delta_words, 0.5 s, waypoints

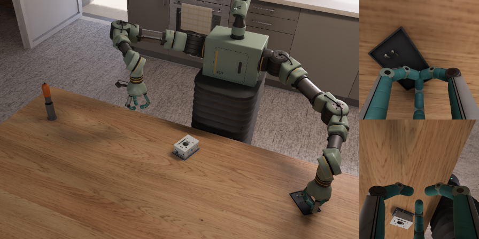R -159 1019 1393, 0 100 0, 65 0 76, 26, tips 0 -21 132, 18 10 132, -18 10 132. L 585 1152 933, 0 100 0, 97 0 23, 1, tips 0 9 131, 6 -4 131, -8 -4 131. Base. Camera 1158, 3 61 79, 100 -4 0

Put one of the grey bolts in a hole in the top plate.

R right 0 tipaway 0t500501500i500500500m500500500 L left 17 up 52 away 10 cw 1 close 1t500497498i496503496m505502496 B500500500
